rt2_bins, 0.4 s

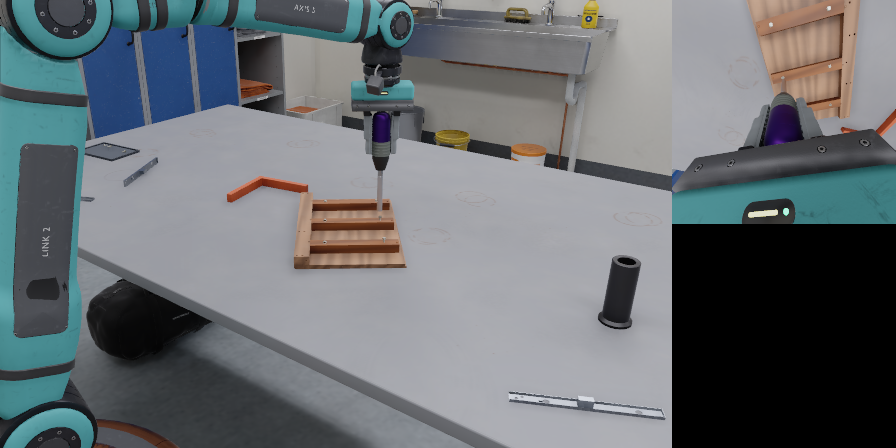R 732 65 172, 0 0 -100, -85 53 0, 35. Base. Camera 40 -858 526, 49 77 -41, 84 -54 -1

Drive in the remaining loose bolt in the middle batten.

0 127 125 124 128 128 128 198 128 128 128
